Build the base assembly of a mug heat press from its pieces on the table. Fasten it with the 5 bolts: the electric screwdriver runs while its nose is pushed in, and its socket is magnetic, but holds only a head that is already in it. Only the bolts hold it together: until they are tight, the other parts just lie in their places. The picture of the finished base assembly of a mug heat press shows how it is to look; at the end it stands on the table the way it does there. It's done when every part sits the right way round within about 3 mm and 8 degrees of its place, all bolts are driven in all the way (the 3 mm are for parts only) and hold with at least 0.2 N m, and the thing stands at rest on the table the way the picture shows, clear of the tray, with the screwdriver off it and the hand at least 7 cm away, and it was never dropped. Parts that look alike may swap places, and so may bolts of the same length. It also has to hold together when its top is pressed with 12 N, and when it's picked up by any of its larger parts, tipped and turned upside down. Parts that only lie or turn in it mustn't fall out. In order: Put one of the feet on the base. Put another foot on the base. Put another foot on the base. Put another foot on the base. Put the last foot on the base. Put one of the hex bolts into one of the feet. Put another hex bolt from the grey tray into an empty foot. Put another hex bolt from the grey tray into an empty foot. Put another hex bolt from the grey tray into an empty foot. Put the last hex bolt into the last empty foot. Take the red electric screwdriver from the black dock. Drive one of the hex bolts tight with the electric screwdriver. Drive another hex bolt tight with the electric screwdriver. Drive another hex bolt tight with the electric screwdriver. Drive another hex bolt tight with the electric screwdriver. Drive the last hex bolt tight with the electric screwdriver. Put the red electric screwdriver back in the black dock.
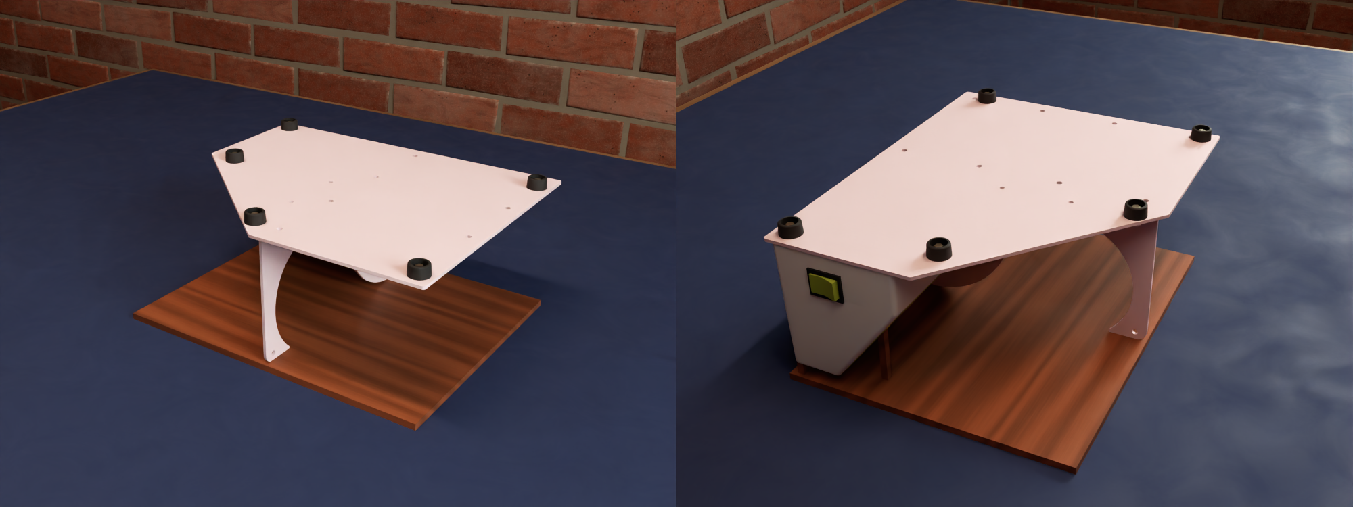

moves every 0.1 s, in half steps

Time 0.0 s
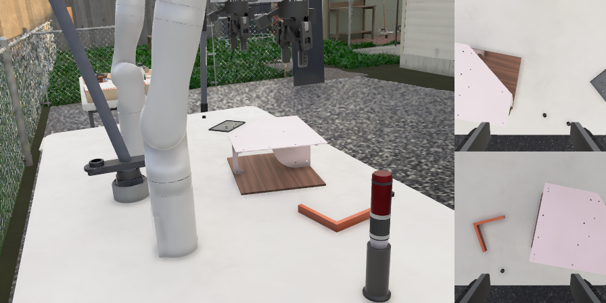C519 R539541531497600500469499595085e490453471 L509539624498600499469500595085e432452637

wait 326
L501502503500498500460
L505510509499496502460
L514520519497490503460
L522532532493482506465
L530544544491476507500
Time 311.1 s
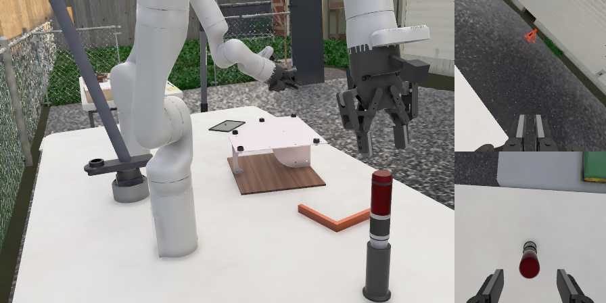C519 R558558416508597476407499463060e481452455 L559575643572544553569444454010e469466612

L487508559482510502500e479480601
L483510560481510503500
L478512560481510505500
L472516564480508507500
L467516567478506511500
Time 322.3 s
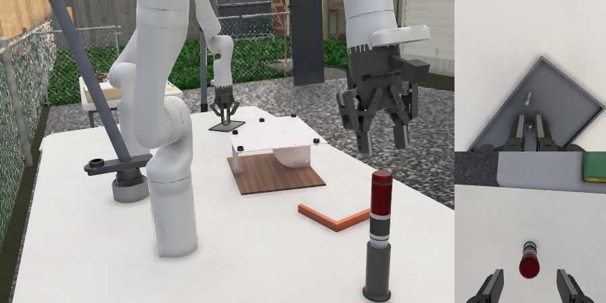C519 R558558416508597476407499463060e481452455 L494622711500600502599500512010e464477676

L499500508
L500502504
hold
L499502502
L499502502
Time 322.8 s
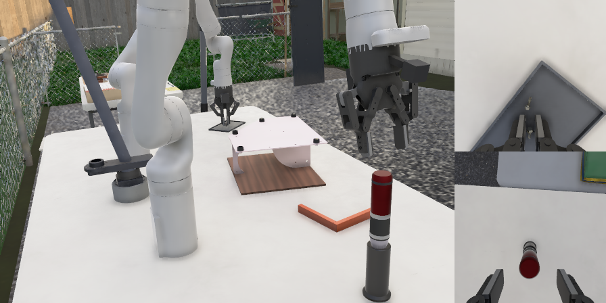C519 R558558416508597476407499463060e481452455 L494623712500600501599500512010e464478677

L500502500
hold
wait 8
L500500500500500500495
L500500500500500500495
L500500500500500500495
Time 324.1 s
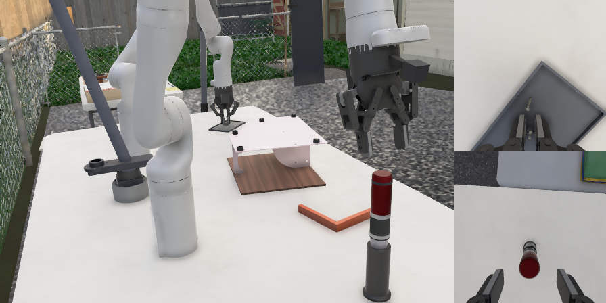C519 R558558416508597476407499463060e481452455 L494623712500600502599500512010e465478677

L500500500500500500490
hold
hold
hold
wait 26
L500498500
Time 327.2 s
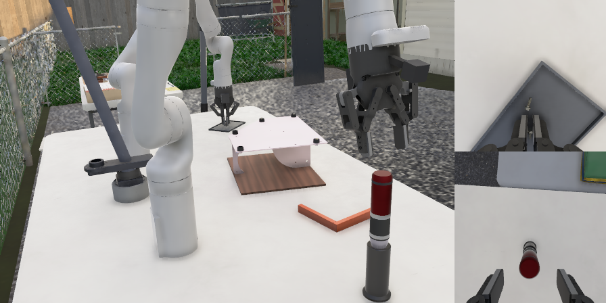C519 R558558416508597476407499463060e481452455 L494623712500600502599500512006e465478677

L500490500
L500478500
L498464493499502502500
L498452482500504504500
L499440465503508508500
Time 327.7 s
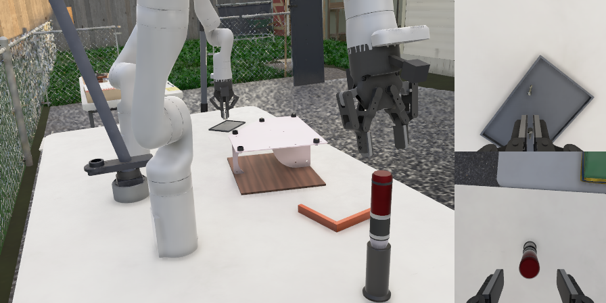C519 R558558416508597476407499463060e481452455 L494614709498600502599502510006e462474673

L496436445504512512500
L495436425504514517500
L493440413503516520500
L493444409505518521500
L489448408507518520500
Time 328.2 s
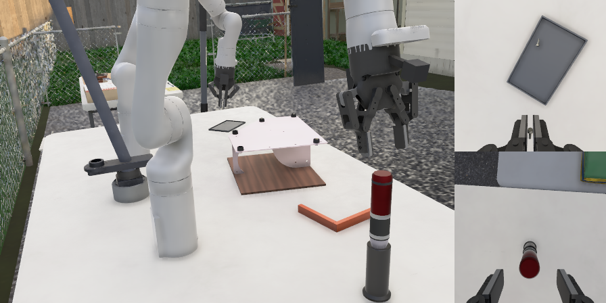C519 R558558416508597476407499463060e481452455 L492598688484598507599516496006e460464652

L493454405512518520500
L493458403514518519500
L496462402518520516500
L494464401518520514500e478486435
L495466399521520513500
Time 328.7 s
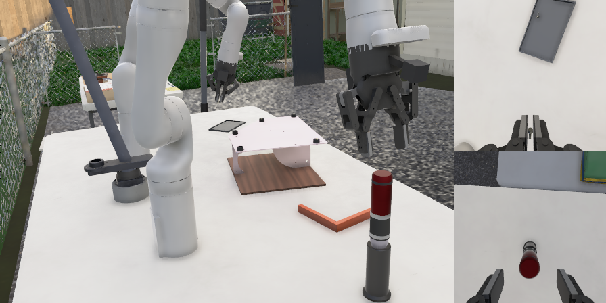C519 R558558416508597476407499463060e481452455 L490587662474593526594531483006e455458631

L495466399523520511500
L498468396525522508500
L498470396526522504500
L497474400528522500500
L496478402529522497500
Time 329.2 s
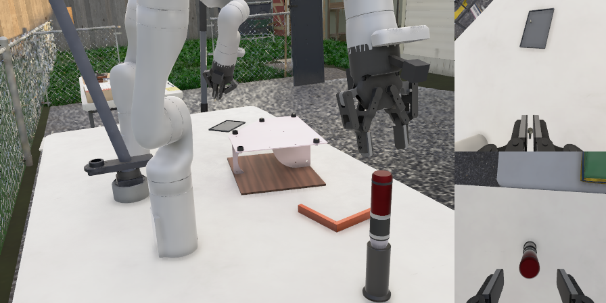C519 R558558416508597476407499463060e481452455 L488579635479583552588538474006e450457615

L497484400528524494500
L499486400527524491500
L500486403525524486500
L501488406524522484500
L501492410523524481500
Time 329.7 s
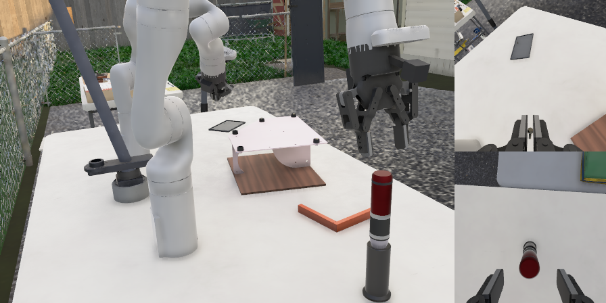C519 R558558416508597476407499463060e481452455 L488575610502569572586535464006e449460596

L500496412521524480500
L500498412520524478500
L499500411518524477500
L500504412514524475500
L502508415510524474500
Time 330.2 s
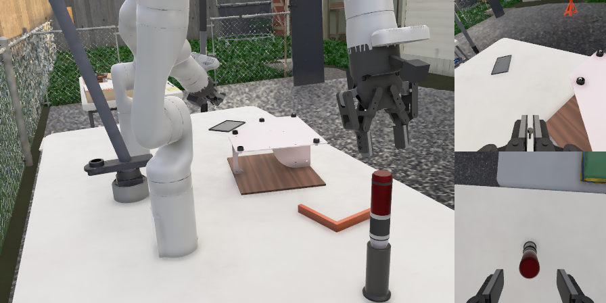C519 R558558416508597476407499463060e481452455 L488574587533554578583523449006e444468575

L502510419507526472500
L501512421505526472500
L501514423505526472500
L502518425505524472500e466546433
L502522436503522475500
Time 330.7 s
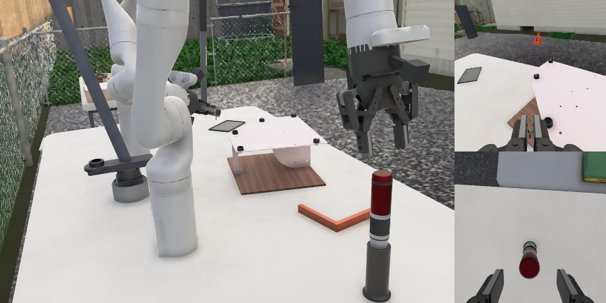C519 R558558416508597476407499463060e481452455 L489578566561538569573505432006e434478557

L502528451503516482500
L504532469503512488500
L504534484501506492500
L504528495
L502518501500502500500
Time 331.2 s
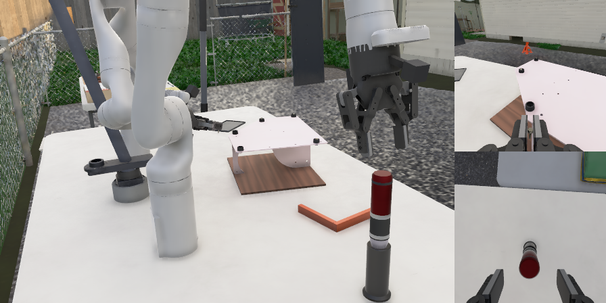C519 R558558416508597476407499463060e481452455 L489585560569531565569500427006e430488546

hold
hold
hold
hold
L502500501
hold
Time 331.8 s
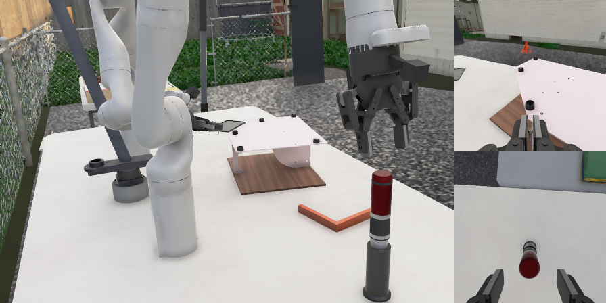C519 R558558416508597476407499463060e481452455 L489586560569532565568500427006e430488546

hold
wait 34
L503500503
L508500507
L517498517
L526498526
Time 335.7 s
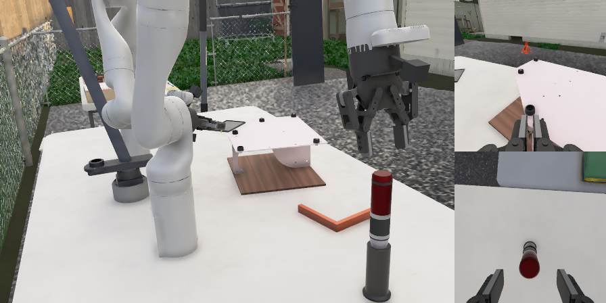C519 R558558416508597476407499463060e481452455 L491586562569532565568500427006e431488547

L534500533498500499500
L538502534
L533504530
L525504523
L518504516
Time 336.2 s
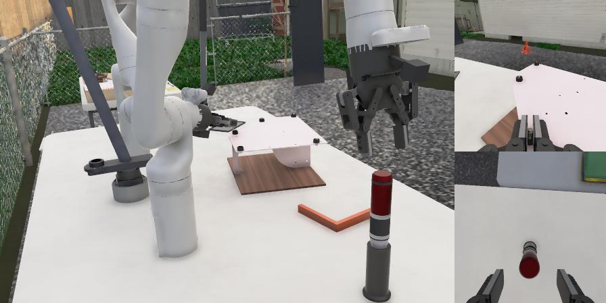C519 R558558416508597476407499463060e481452455 L501586571569532565568499427006e436486549

L510508508
L504510501
L501508503
L500504500
L500502500
hold
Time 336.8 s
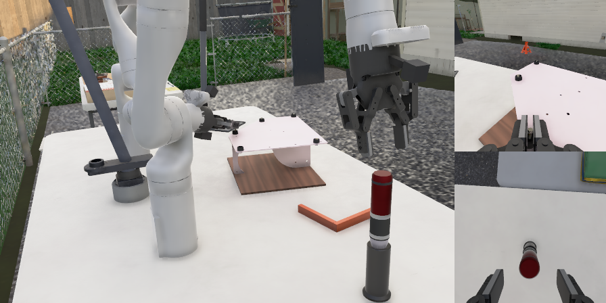C519 R558558416508597476407499463060e481452455 L502588571569532565568499427006e437487549

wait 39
L499500502
hold
hold
hold
hold
hold
hold
hold
L500502500
L501506498
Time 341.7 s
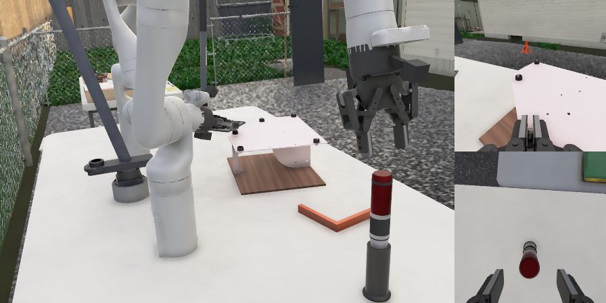C519 R558558416508597476407499463060e481452455 L501588571569532564568499427006e437487549

L501508498
L500506500
hold
hold
hold
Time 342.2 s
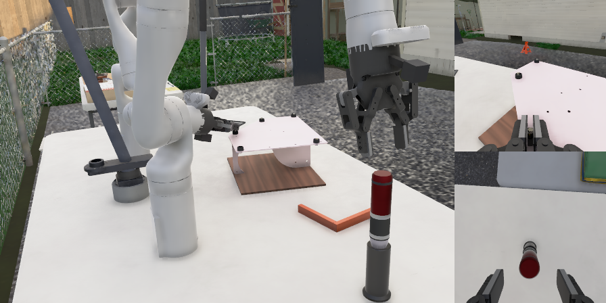C519 R558558416508597476407499463060e481452455 L501589571569532565568499427006e437488548

hold
hold
hold
hold
hold
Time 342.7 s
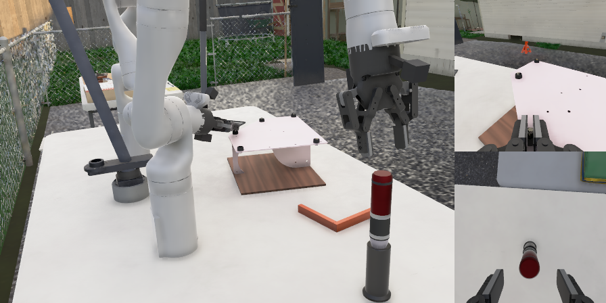C519 R558558416508597476407499463060e481452455 L501589571569532565568499427006e437488548

L500500500500500500514
L500500500500500500508
hold
hold
hold
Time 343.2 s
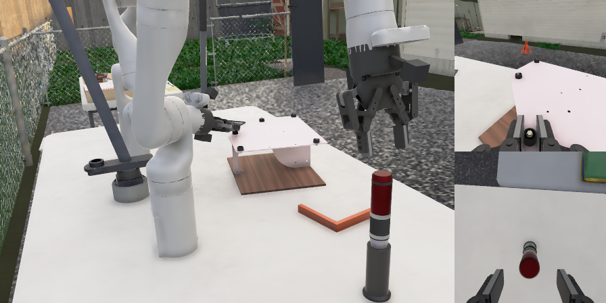C519 R558558416508597476407499463060e481452455 L501589571569532565568499427014e437488548

hold
hold
L497498497
L492494493
L486486486
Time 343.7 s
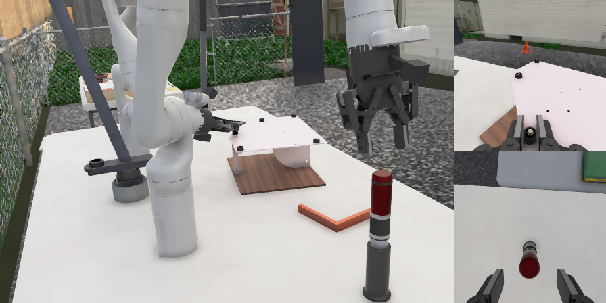C519 R558558416508597476407499463060e481452455 L501589571569532565568499427014e437488548

L481480482
L477478478
L474480479
L479482483
L486488486
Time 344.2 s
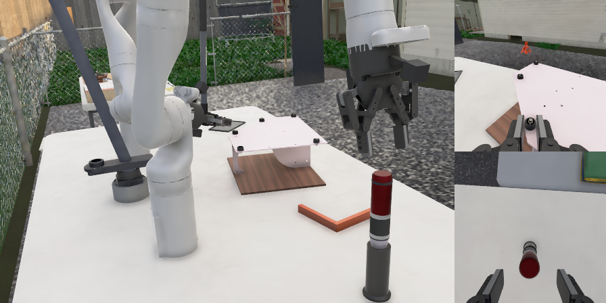C519 R558558416508597476407499463060e481452455 L495584565570532564568499427014e432485549

L492494493
hold
L500500500
hold
hold
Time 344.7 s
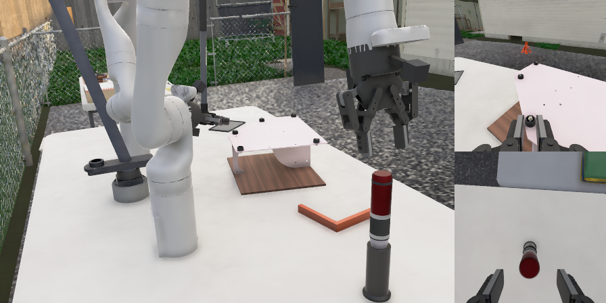C519 R558558416508597476407499463060e481452455 L494583564569532564568499427014e432485549

hold
hold
hold
hold
hold
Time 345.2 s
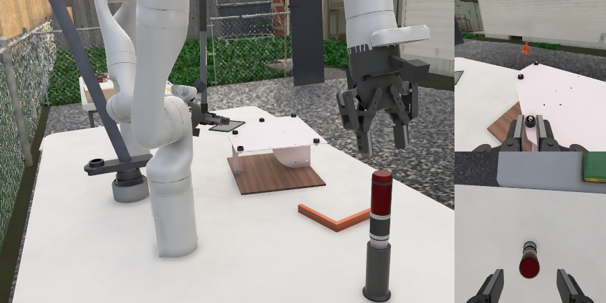C519 R558558416508597476407499463060e481452455 L494583564569532565568499427014e432485549

hold
hold
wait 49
L501498503499500502496
L501498509502500505500
L500494517504500512500
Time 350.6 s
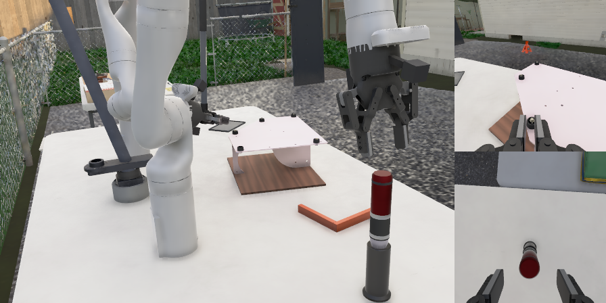C519 R558558416508597476407499463060e481452455 L494583566569533565568502427010e432484550

L498490527507500520500
L499482536509500527500
L498480542511500532500
L497476546512500535500
L498478549513500537500
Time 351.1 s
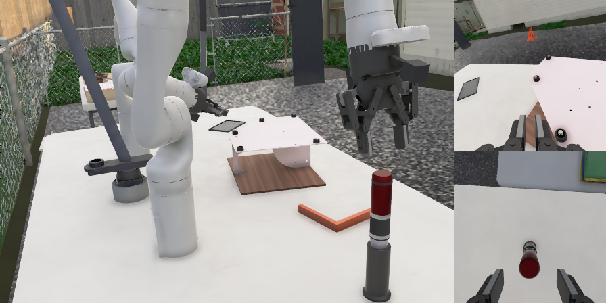C519 R558558416508597476407499463060e481452455 L493578576558544568564528428010e438475562

L500478549513498537500
L502478550512498535500
L500478549512500535500
L500480549512500535500
L500482549512500535500
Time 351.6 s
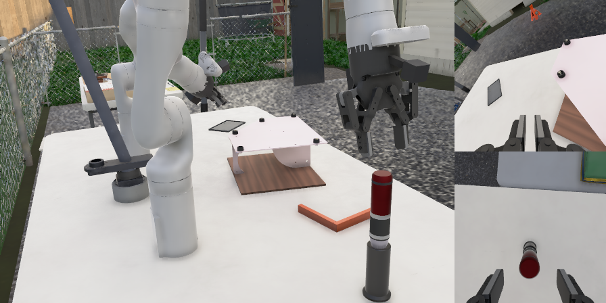C519 R558558416508597476407499463060e481452455 L493572590542553574550555433010e444467577

L500482549509500536500
L498486549507502537500
L497490551503504536500
L496494552499506534500
L496496552497508535500
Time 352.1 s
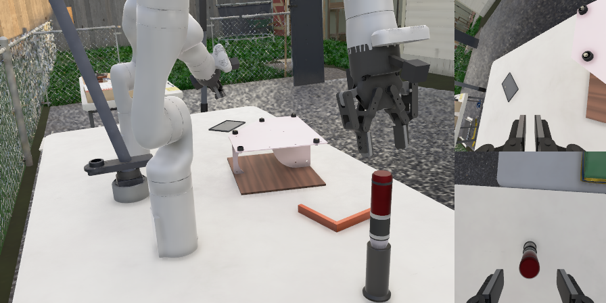C519 R558558416508597476407499463060e481452455 L491570604526561575525570434010e448462590

L496498552494510536500
L498498553494510536500e505484562
L499498551494508536500
L497498551494508536500
L497496551493508534500
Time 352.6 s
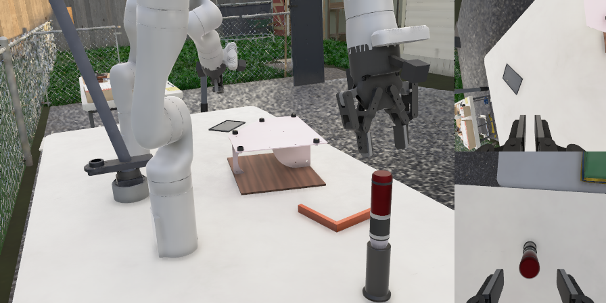C519 R558558416508597476407499463060e481452455 L490569618509571570495571429010e449458605

L497498551493508534500
L500498549491510533500
L501502552490512530500e504494549
L500504554487514527500e504496560
L499506556485516526500e498494566
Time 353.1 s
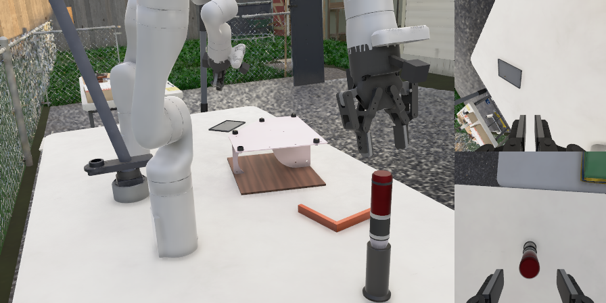C519 R558558416508597476407499463060e481452455 L490569632495578563468558426010e449456618

L499506558482518525500e491494567
L499510558480516524500e489496567
L501510558480516522500e490498563
L499510558480518522500e495502562
L499510558480518524500e499506566
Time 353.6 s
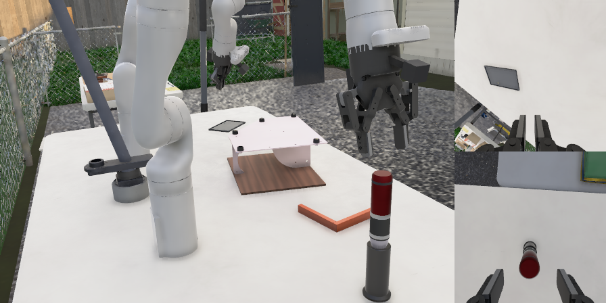C519 R558558416508597476407499463060e481452455 L489571647486586550444535425010e447455635

L497510561480518524500e500510571
L498510564479518522500e497514578
L496514563478520517500e494516581
L499518562480522513500e488516575
L500520560479522509500
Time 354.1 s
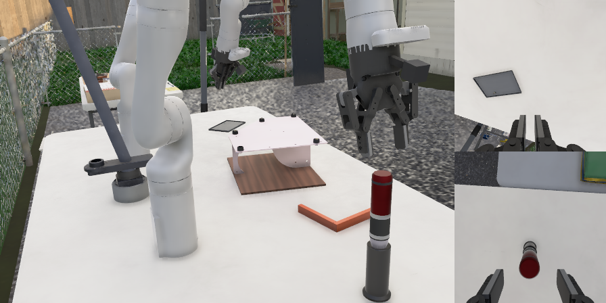C519 R558558416508597476407499463060e481452455 L489574662480591537428512432010e446459655

L499518558480522507500
L499518558481522505500
L501518558479524505500e476514555
L500520560479524505500
L500522560479524505500
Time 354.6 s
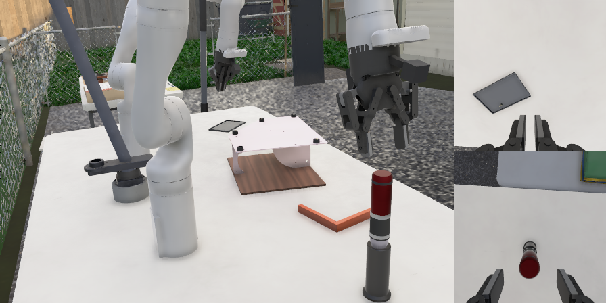C519 R558558416508597476407499463060e481452455 L489579679481596521413494451010e440462669

L499528562479526505500
L501532567480528501500
L502538570482530497500
L502544572483532493500
L502550576487534490500e462546573
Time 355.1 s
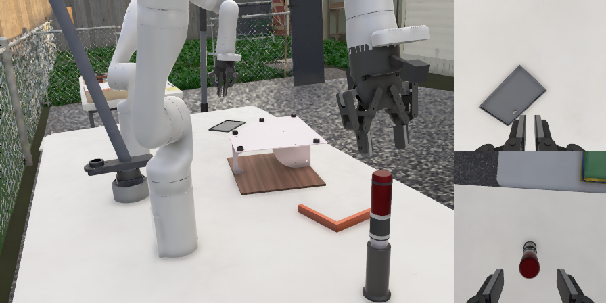C519 R558558416508597476407499463060e481452455 L490590699487599509403489479010e434471687

L501554574487534489500
L500554571487534489500
L502554565489532489500
L502556561491528490500
L500556549493522491500
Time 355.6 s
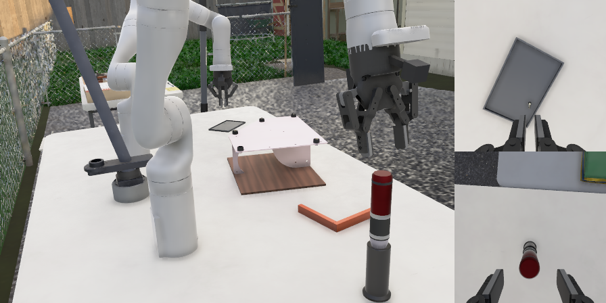C519 R558558416508597476407499463060e481452455 L490603715497600501400497506010e425487706

L499550534494514493500
L502538518497508497500
L499528508
L501514503
L501506498
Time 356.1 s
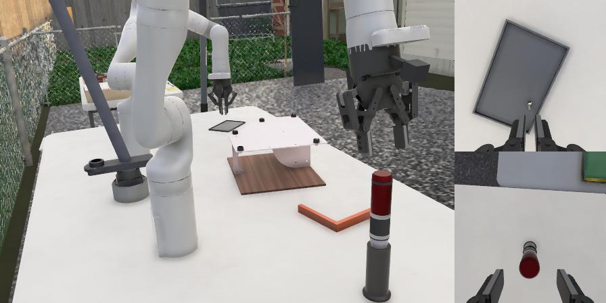C519 R558558416508597476407499463060e481452455 L491613721500600498401500513010e423495712

hold
hold
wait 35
L498502499
L500506496
L499512491500502500500
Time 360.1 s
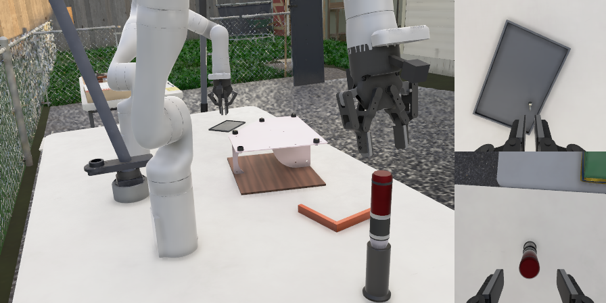C519 R558558416508597476407499463060e481452455 L490613720500600498401500513010e423494712

L499520487e502510507
L496524488500502500500
L498528488500502500500
L500528489500502500500
L498524493500502500500
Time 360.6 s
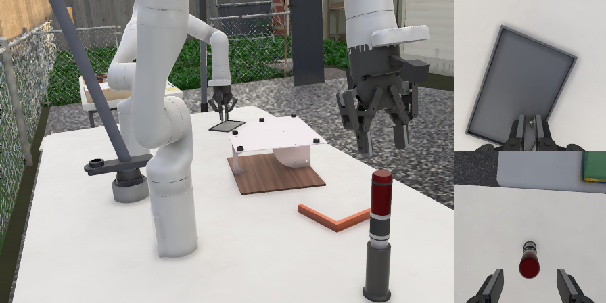C519 R558558416508597476407499463060e481452455 L490620717500600498401500515010e425497713

L500516500
L503512499
L500510500
L497506501
L498504499
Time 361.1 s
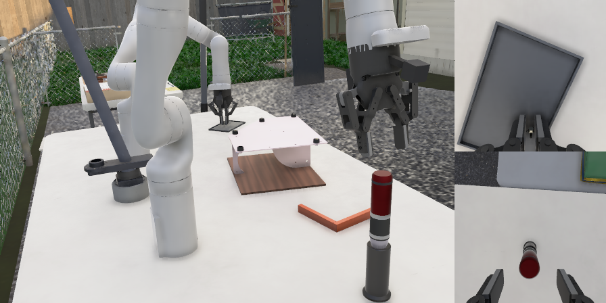C519 R558558416508597476407499463060e481452455 L490623717500600498401500516010e426499714

hold
hold
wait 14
L498504499500500500495
L498504499500500500495
L498504499500500500495
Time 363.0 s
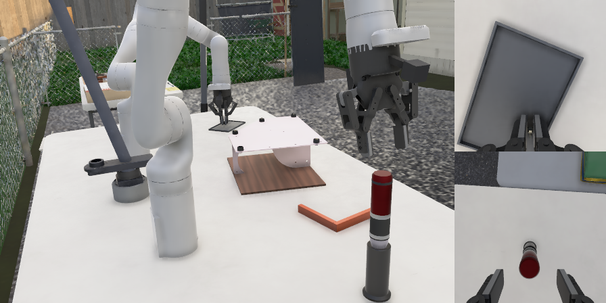C519 R558558416508597476407499463060e481452455 L490623717500600499401500516006e426498714

hold
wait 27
L500502500
L499494502
L500482500
L502464494502498501500
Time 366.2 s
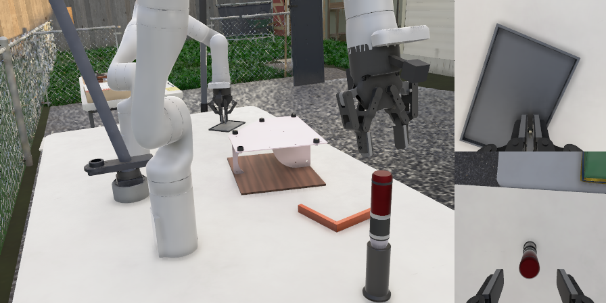C519 R558558416508597476407499463060e481452455 L490620717500600499401500516006e425498714

L502452484503494503500
L508444464505486504500
L512444447509482506500
L516450433510478508500e557428426
L517458425512474509500e571428412
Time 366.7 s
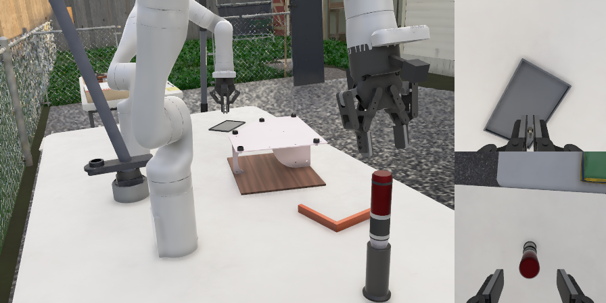C519 R558558416508597476407499463060e481452455 L492607704495600505400495500006e432483701

L518458421513470510500
L516458420513470510500
L516460420514472508500
R500500500 L519462419515472506500
L516466420516474504500
